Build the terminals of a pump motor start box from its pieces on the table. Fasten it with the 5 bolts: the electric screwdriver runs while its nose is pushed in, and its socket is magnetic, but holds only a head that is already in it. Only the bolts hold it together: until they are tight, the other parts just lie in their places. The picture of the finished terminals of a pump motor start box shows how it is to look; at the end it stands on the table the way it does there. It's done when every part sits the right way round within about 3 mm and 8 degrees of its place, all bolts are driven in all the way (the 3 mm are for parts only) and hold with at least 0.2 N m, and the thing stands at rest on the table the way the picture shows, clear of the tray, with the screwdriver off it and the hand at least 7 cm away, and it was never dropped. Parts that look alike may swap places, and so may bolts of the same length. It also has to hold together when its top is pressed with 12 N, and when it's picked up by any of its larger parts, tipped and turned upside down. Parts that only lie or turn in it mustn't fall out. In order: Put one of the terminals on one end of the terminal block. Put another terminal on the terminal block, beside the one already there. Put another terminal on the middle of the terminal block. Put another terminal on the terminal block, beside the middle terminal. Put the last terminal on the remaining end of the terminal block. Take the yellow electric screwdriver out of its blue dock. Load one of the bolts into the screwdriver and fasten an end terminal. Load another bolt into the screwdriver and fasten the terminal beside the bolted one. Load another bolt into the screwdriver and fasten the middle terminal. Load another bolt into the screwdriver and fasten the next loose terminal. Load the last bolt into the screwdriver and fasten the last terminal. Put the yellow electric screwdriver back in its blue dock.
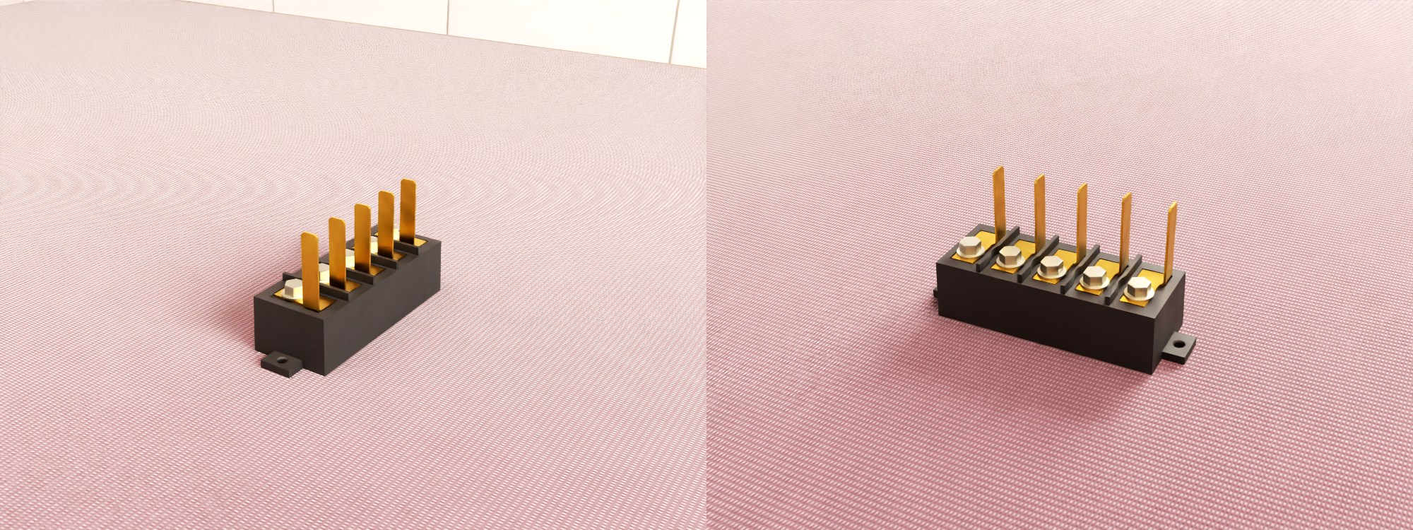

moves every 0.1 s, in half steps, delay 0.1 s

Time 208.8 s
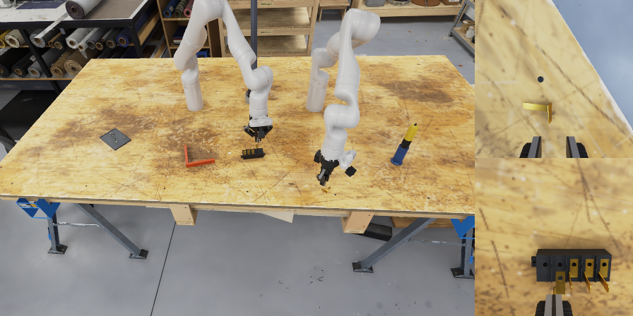C548 R510722481501600506400501491000e470596524 L570726424501600502436502423022e593604485

R500530500
R500524500
R500518500
R500514500
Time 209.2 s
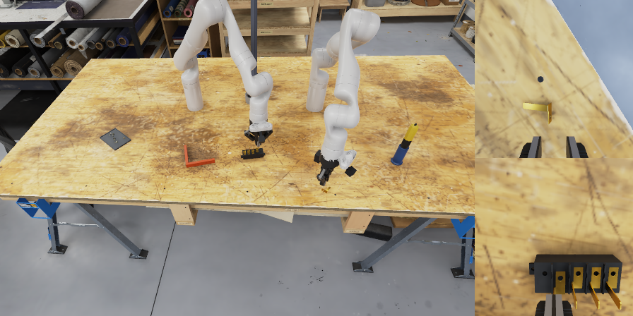C548 R510728481501600506400501491000e471598522 L570726424501600502436502423022e593604485

R500508500
R500504498
hold
R500504496
R498504494
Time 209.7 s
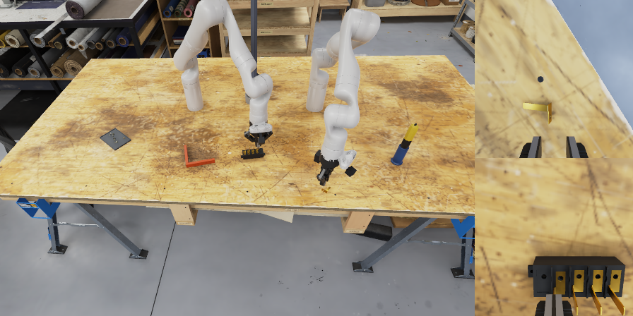C548 R510729480501600506400502491000e471598521 L570726424501600502436502423022e593604485

hold
R496504498496500500500
R496506500494500500500
R496506500494500500500
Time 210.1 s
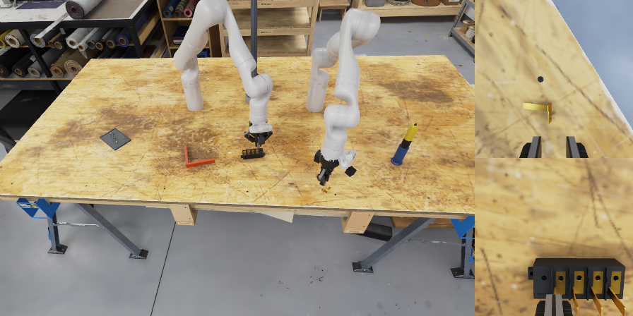C548 R510729480501600504400502491000e471598522 L570726424501600502436502423022e593604485

R496504500494500500514
R496504500496500500503
hold
hold
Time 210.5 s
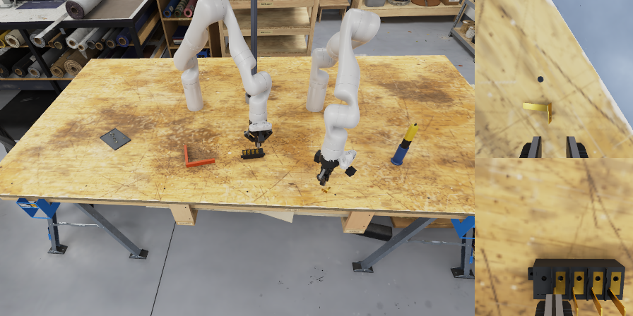C548 R510729481502600501400502491000e472597524 L570726424501600502436502423022e593604485

hold
hold
hold
hold
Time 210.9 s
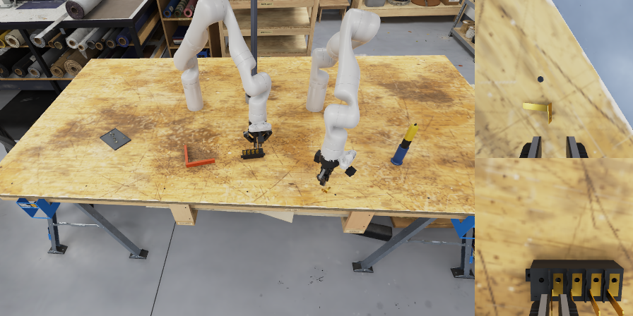C548 R509729480501600501400501491008e472597524 L570726424501600502436502423022e593604485

hold
hold
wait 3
Re494500497
hold
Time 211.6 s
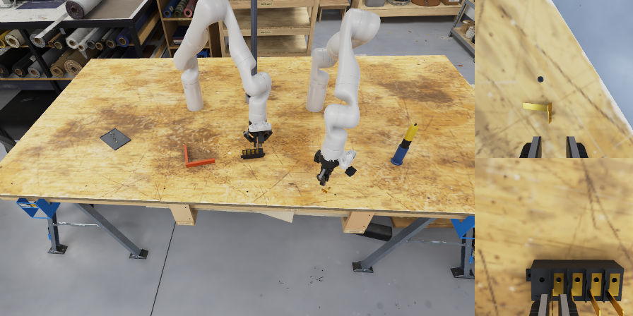C548 R509729480501600501400501491008e471597523 L570726424501600502436502423022e593604485

hold
hold
hold
hold
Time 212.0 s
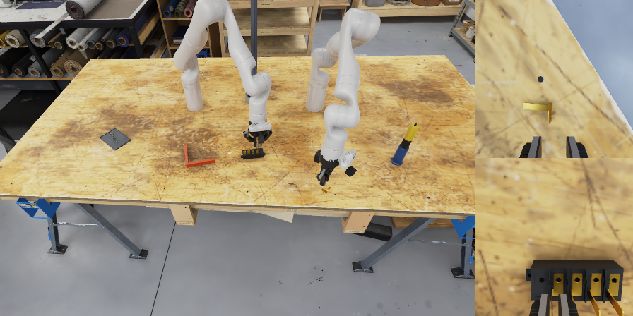C548 R509729480501600501400501491008e471597523 L570726424501600502436502423022e593604485

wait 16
R500500500500500500492
hold
hold
hold
hold
hold
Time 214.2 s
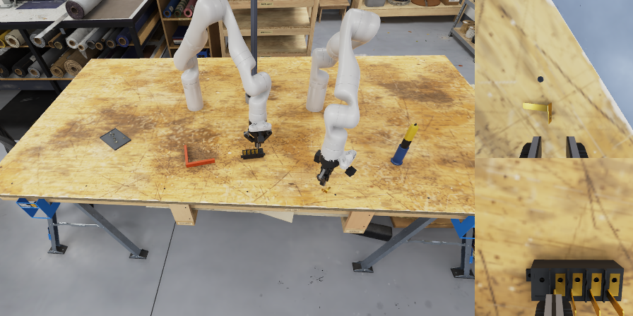C548 R509729480501600501400501491000e471597523 L570726424501600502436502423022e593604485

R500496500
R500494500
R500490500
R500490500
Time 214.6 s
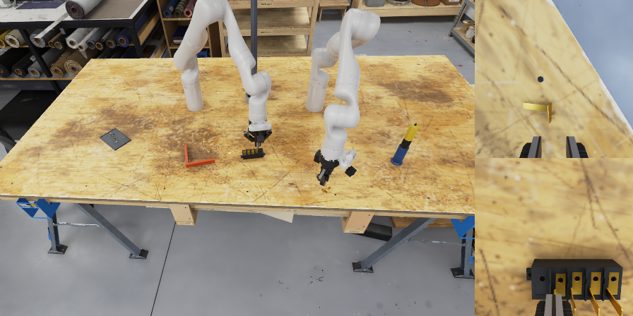C548 R509728480501600501400501491000e471596523 L570726424501600502436502423022e593604485

hold
R500496500
hold
hold
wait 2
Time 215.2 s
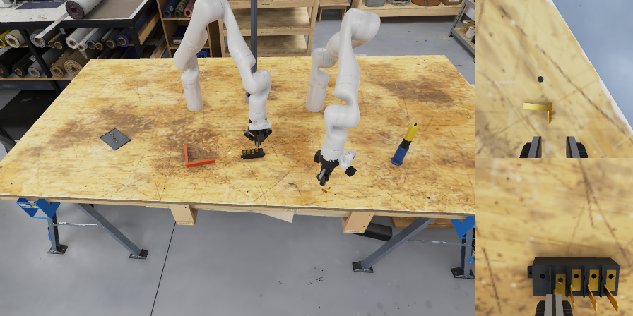C548 R509727480501600501400501491000e470596524 L570726424501600502436502423022e593604485

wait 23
R502502500502500500500
R502504500506500501500
R502508502
R502510500504500500500
R500510500
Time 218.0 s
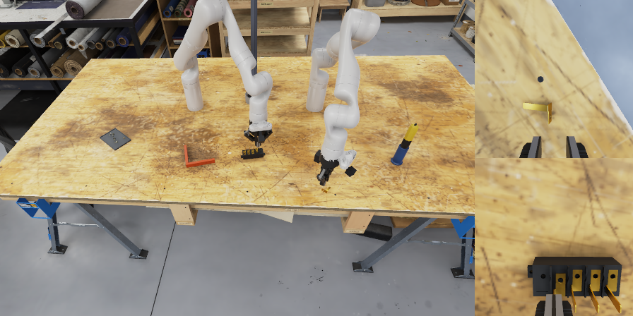C548 R510728481501600504400501491000e471598522 L570726424501600502436502423022e593604485

R498508498
R500504498
R500502498
R498502496
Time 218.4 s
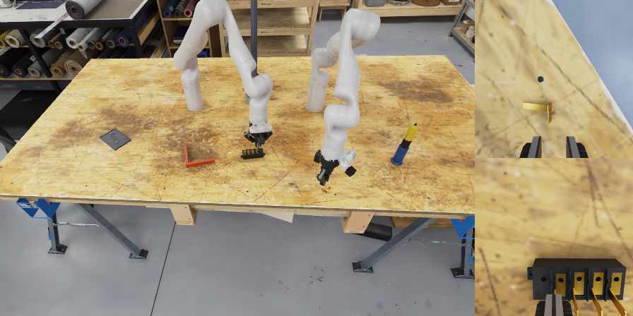C548 R510729480501600505400502491000e471598521 L570726424501600502436502423022e593604485

hold
R496502498496500500500
R496504500494500500500
R496504500492500501500
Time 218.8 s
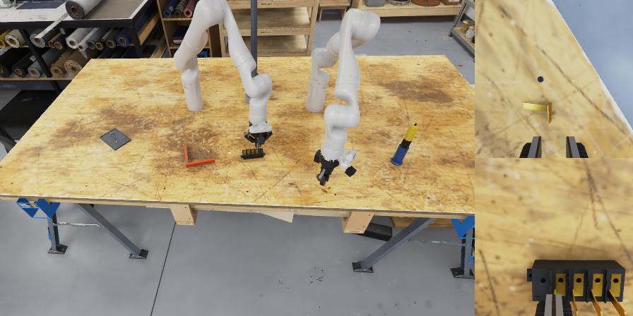C548 R509729480501600502400502491000e471597522 L570726424501600502436502423022e593604485

R496504500494500500514
R498504500496500500503
hold
R500502500
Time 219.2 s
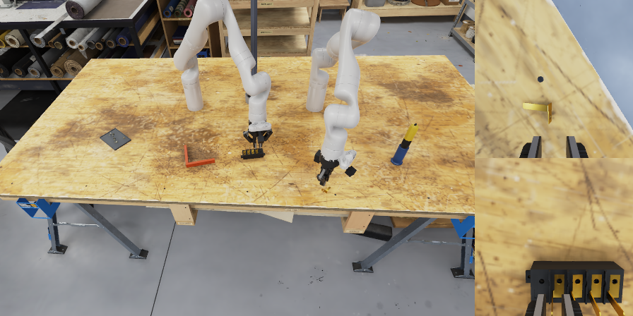C548 R509730480501600499400501491008e471597524 L570726424501600502436502423022e593604485

hold
hold
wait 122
R500498500 L500506502
R500496500 L502516504
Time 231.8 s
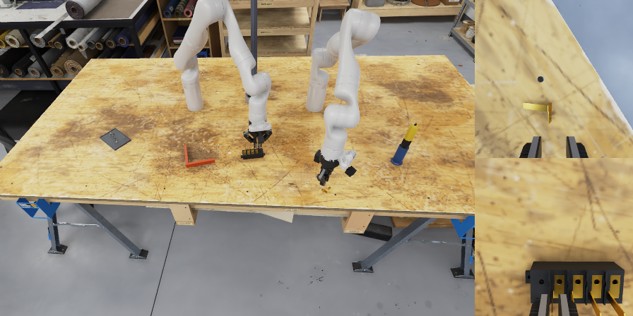C548 R509730480501600499400501491008e471596524 L570726424501600502436502423022e593604485

R500490500 L504532506
R500486500 L506540505
R500484498 L504540502
R500482500 L502534500
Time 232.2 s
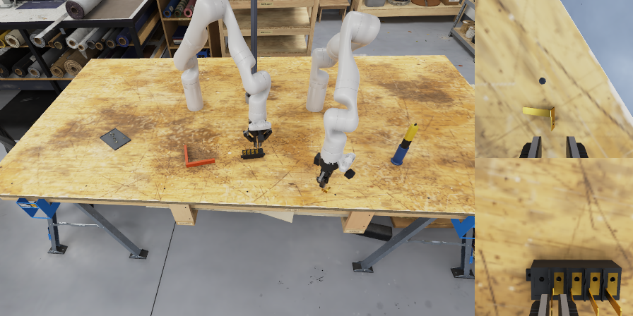C548 R509728480501600499400501491008e471595525 L571733425501600502436503423022e593607483

R500480500 L500530500
R500476500 L500526502
R500480500 L500516500
R500484500 L498510500498500500478
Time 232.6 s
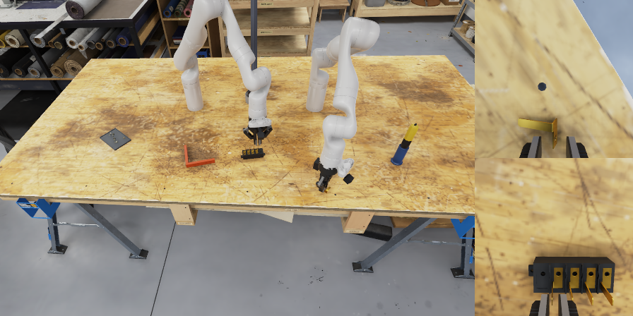C548 R509723480501600499400501491008e469593527 L571739425501600502436502423022e592610481

hold
R500498500
hold
R500500500
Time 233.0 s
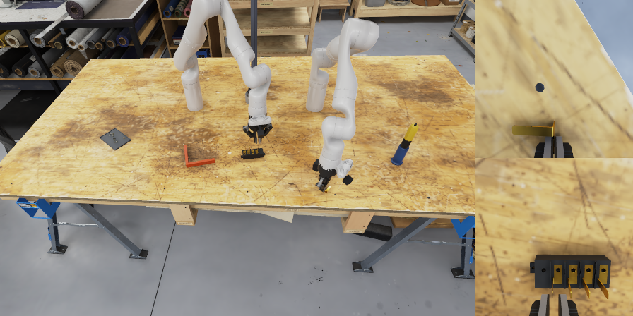C548 R509722480501600499400501491008e469593527 L571740425501600501436502423000e592610481

hold
hold
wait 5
Le456494506
hold
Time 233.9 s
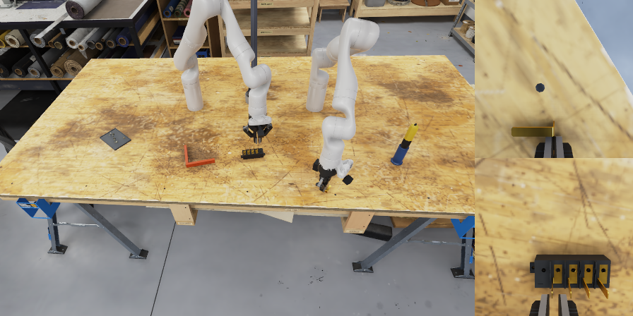C548 R509722480501600499400501491008e469593527 L571740425501600502436502423000e590609481

hold
L502500500
hold
hold
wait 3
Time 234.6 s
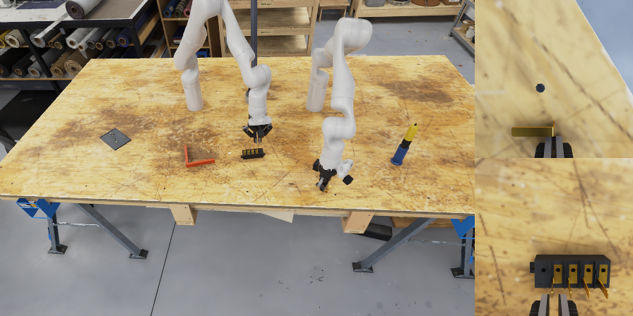C548 R509722480501600499400501491008e469593527 L571740425501600501436502423000e587609482

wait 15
R502494500500502496500 L500494500
R502488502499504490510 L500486500
R502478504498504480500 L498472500
R505472508498506472500 L496464502502496502500
R504464506497508466500 L487458513502484506500
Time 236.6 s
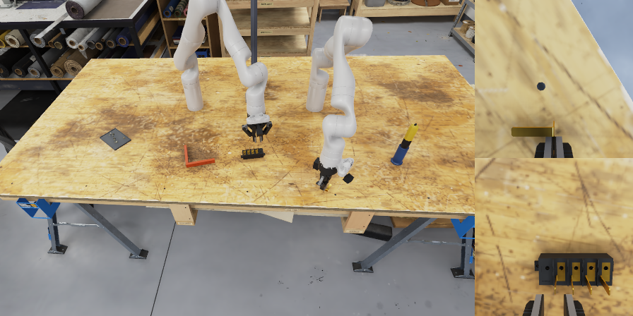C548 R509719481511599498401511493018e461588528 L571736425501600501437502423000e587606484

R507462507499510462500 L478456526503470512500
R504462506501510460500 L465458541505454518500
R505462508501508460500 L456462552510442521500
R505462508501508460500 L451466558512436525500
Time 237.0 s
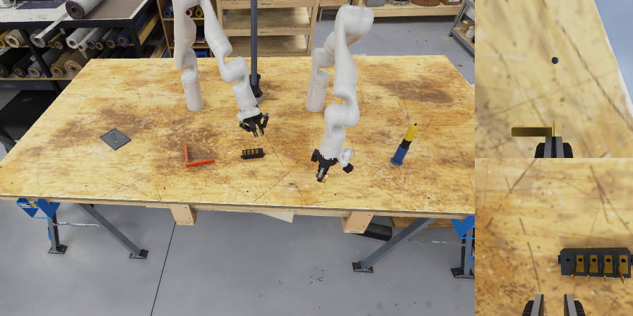C548 R511712482536593496407536499018e443583529 L565727431491600503458499409000e588598491

R507464507501508458500 L449468558514434525500
R504466506503508460500 L451472560518434527500
R504468506503508464500 L449474558522434526500
R504474506502506472500 L451478560526434526500
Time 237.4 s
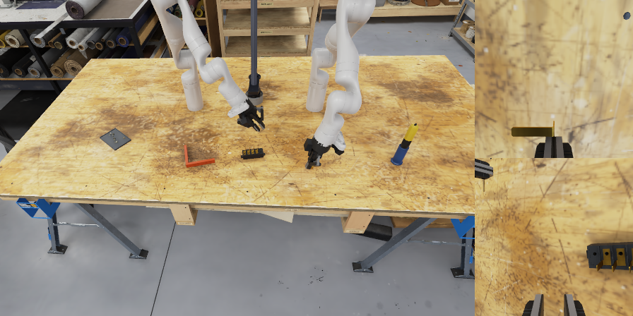C548 R512704484559580493420559505018e423584525 L555721443472596505504506400000e591591498

R502484504500502480500 L449480560528436526500
R502490500501500488500 L451484560530438526500e526486520
L453484560534440525500
L453486562538440525500
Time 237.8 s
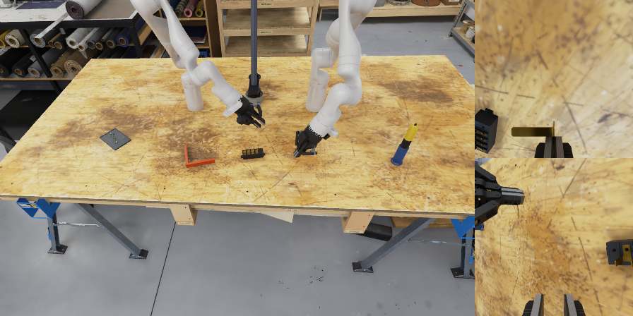C548 R512701484568573492427568506018e414586522 L545717455453588506545530416000e595588503

R500502500 L453486560540442523500
L451492560542444523500
L451496558544448522500
L453500558544452522500
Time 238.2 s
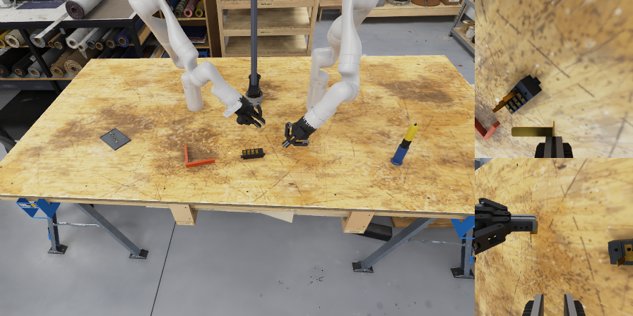C548 R512701484568573493428569506018e414587522 L535715467437577507566558453000e597587504

L456500554542456521500
L467502539531468515500
L478502524521480510500
L491504513513490507500
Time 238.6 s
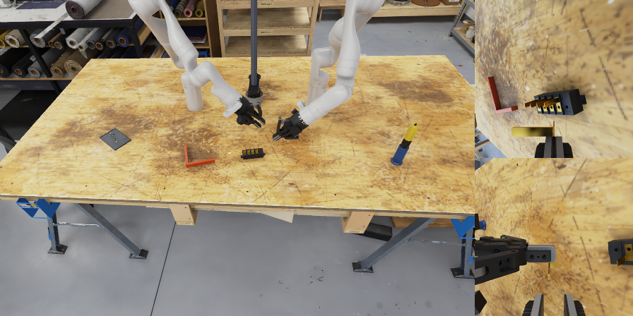C548 R512701484568573493428569506018e414587522 L527715476426567506566574488000e600590501

hold
hold
hold
hold
hold
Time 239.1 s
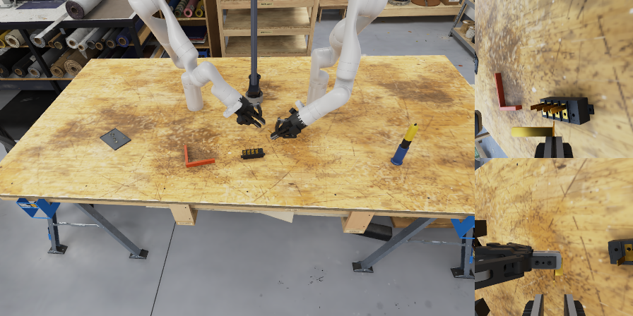C548 R512701485568573493428569506018e414587522 L527715477424565507565576493000e600590500

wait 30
R502500500
R506506500
R510512497
R516518497502502500500
R520520496
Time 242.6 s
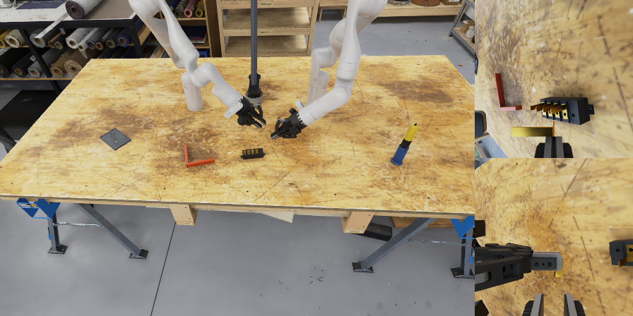C548 R514703484568573493428569507018e415588519 L527715477424565507565576493000e600590500

R522524498
R518522497
R518518497
R514516499
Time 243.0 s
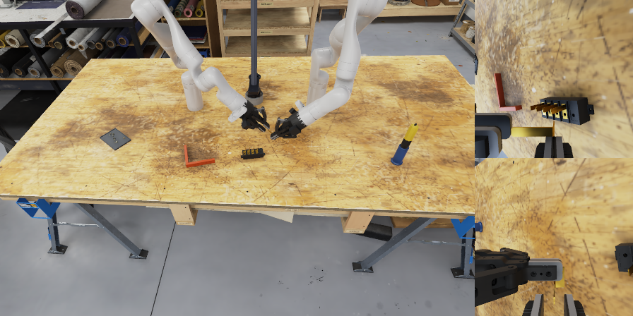C548 R518707484568573493428569508018e417592514 L527715477424565507565576493000e600590500

R510512499
R508508501500500500482
hold
hold
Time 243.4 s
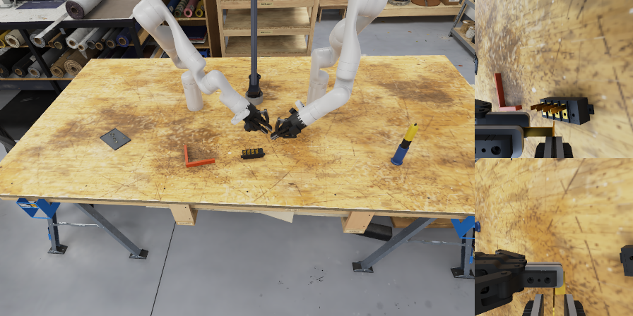C548 R520710484568573493428569508018e418594512 L527715477424565507565576493000e600590500

hold
hold
hold
hold
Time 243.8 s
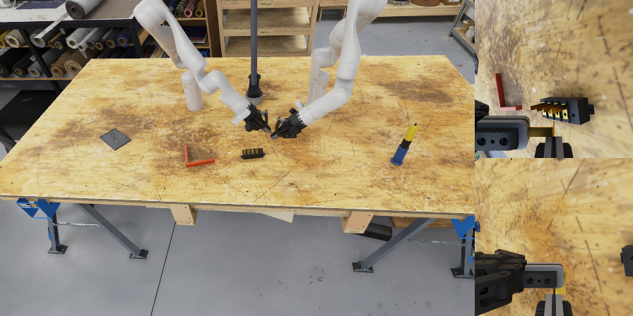C548 R520710483568573493428569507000e418593512 L527715477424565507565576493000e600590500

hold
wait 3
Re490506495
hold
hold
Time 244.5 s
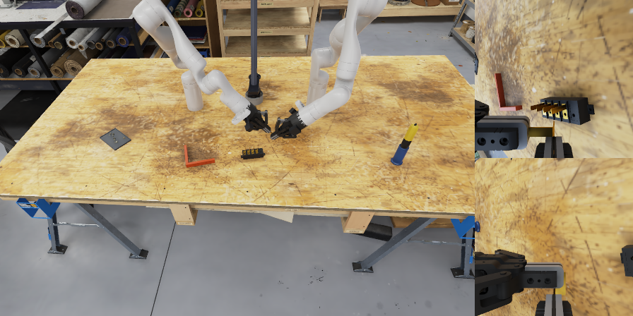C548 R520710483568573493428569508000e417594511 L527715477424565507565576493000e600590500

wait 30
L500500500500500500514
L500500500500500500504
hold
hold
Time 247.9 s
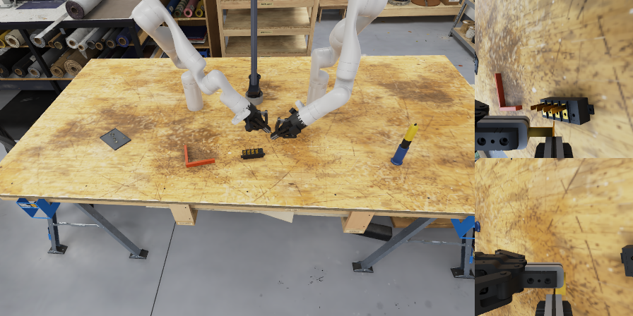C548 R520709483568573493428569508000e417594511 L527715477424565507565576493011e600590500

L502498500
L506494500
L516486497
L526480496498500498500
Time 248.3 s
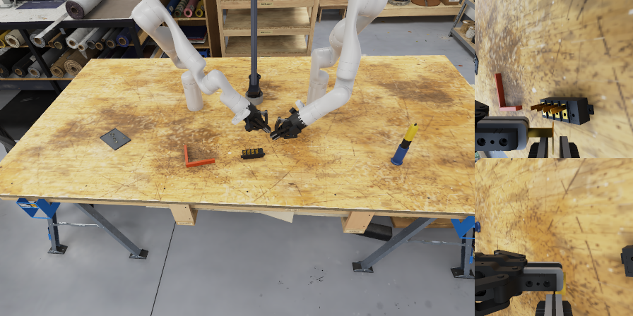C548 R520710483568573493428569508000e417594511 L528715478424565507565576493010e601590502

R498504500500500504500 L542472495494506497500
R498506498501498510500 L558466493488512495500e518472545
R498506498499496518500 L573460488479520492540
R494506497500494526500 L583458489473528488540
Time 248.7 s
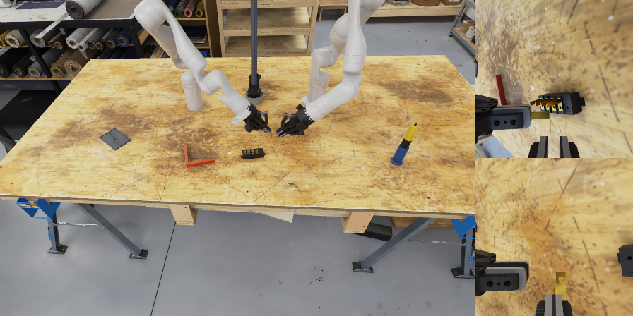C548 R520711483565575494425566507000e424591515 L537708476427568506566573485010e604584511

R492508499501492532500 L591458488469532485540
R490510495499492536500 L597458486467536485540
R490512497501490540500 L599460484467540485523
R490514497501490542500 L603464481468540483500
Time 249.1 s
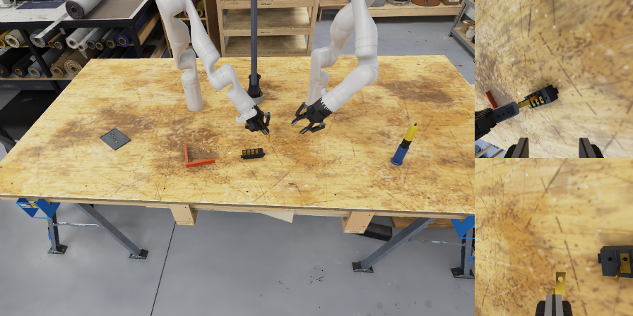C548 R518713483548588497412548503000e445586524 L556699474435576506565560454057e605578522

R490514497501490542500 L603468481470542482500
R490516497501490540500 L605470481470544482500
R490516495503490538500 L605472481472544482500
R490516497503490538500 L605474481472544482500
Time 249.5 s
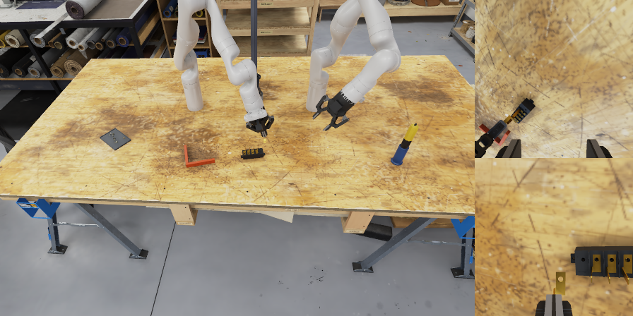C548 R516715482522598501402522497000e461589527 L577692470447584506553539424056e607576528

R492514497503492532500 L605476483474546482500e519498512
R494512499502494522500 L605478483476548482500
R496508498501496514500 L603478483478548480500
L605480483480548480500
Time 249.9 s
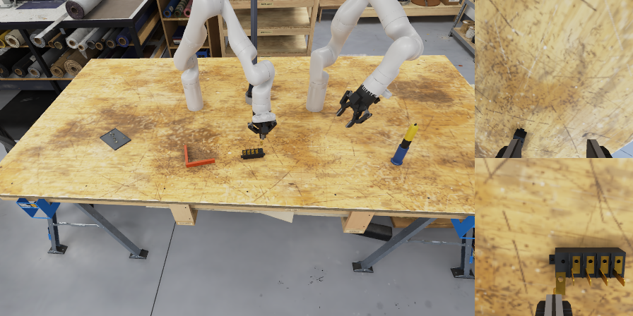C548 R514718481503600504400503492000e471594527 L598687467460591505528518406056e611576531

L607480483482550481500
L607484485484550481500
L605486485484550481500
L605488483486550481500
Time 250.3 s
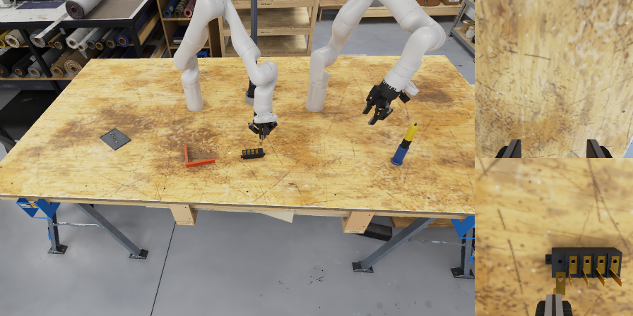C548 R514718481501600504400501491000e472594527 L620683465474596505494504400056e615577530

L605492483488550481500e532510493
L603496483490550481500
L601500484490548481500
L595504484492546481500
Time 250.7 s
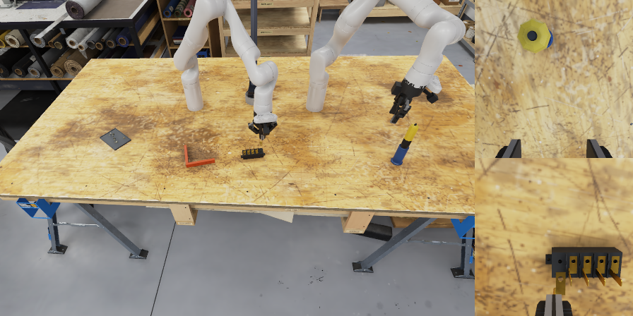C548 R514718481501600504400501491000e472594527 L642681462489599504459499409056e621579528

L583504485495542482500
L559502489497532486500
L538500493499518492500
L516500495500508496500
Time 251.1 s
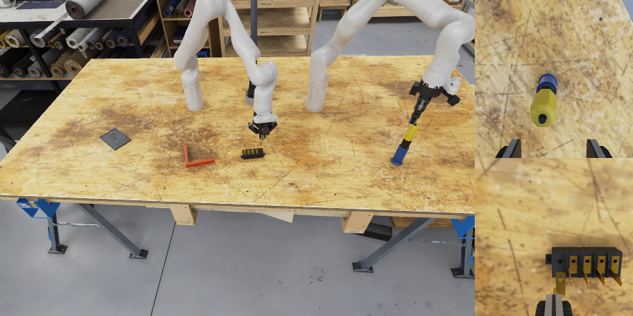C548 R514718481501600504400501491000e472594527 L657682460500600502436501423056e625581526

hold
hold
hold
hold
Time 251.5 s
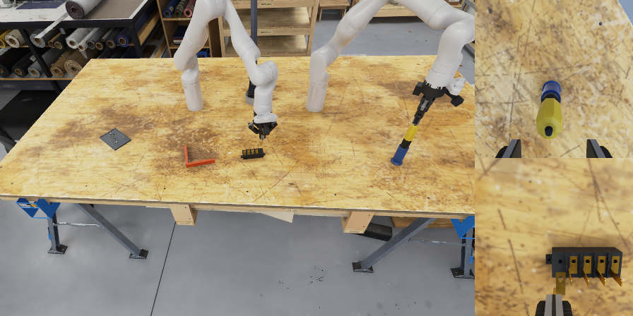C548 R514718481501600504400501491000e472594527 L659682459501600502435502424056e625581526

hold
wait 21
R500502500502500500500
R500506498504500500500
R498514498
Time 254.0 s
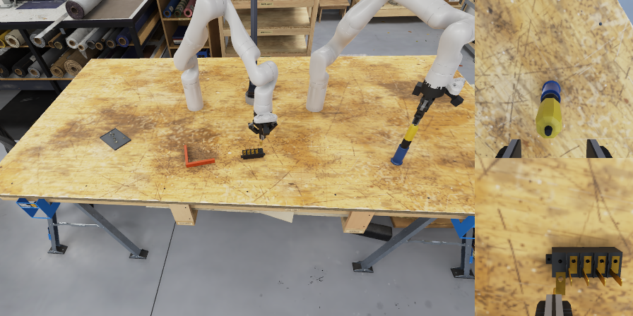C548 R514718481501600505400501491000e472595526 L658682459501600502435502424056e625581526

R498524498504500500500
R498530500
R498532498
R500530500500500500500
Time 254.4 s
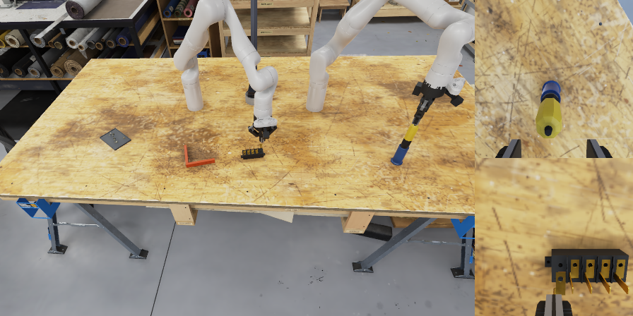C548 R514724481501600507400502491000e473598523 L658682459501600502435502424056e625581526

R500528500
R500520500
R500514498
R498512500
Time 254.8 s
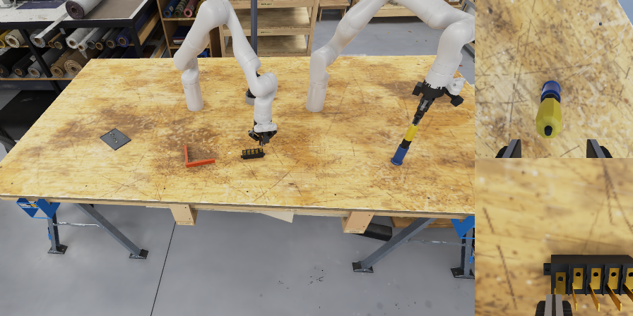C548 R514728481501600507400502491000e474600521 L658682459501600502435502424056e625581526

R500506498
hold
R500502496
R498502496
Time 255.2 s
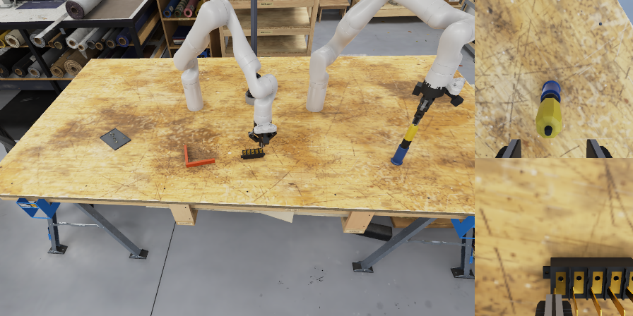C548 R514729481501600507400502491000e474600521 L658682459501600502435502424056e625581526

hold
R496502498498502500500
R496504500494502500500
R496504500494500500500
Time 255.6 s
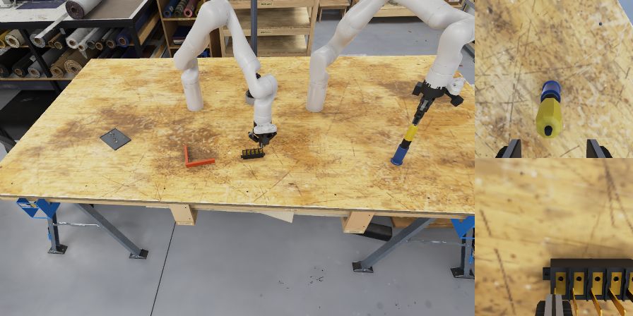C548 R514729480502600505400502492000e474600522 L658682459501600502435502424056e625581526

R496504500494500500500
R496504500496500500514
R496502500498500500503
R498502498
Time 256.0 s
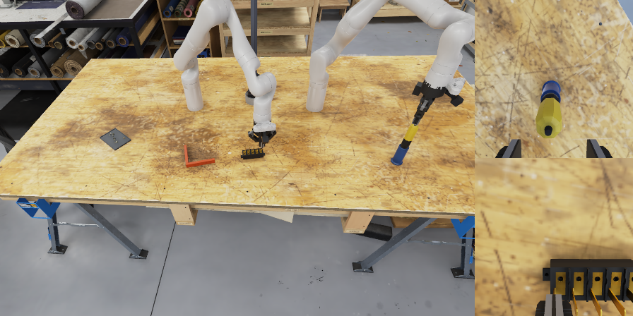C548 R513730481501600502400502492013e474599523 L658682459501600502435502424056e625581526

hold
hold
hold
R500500500
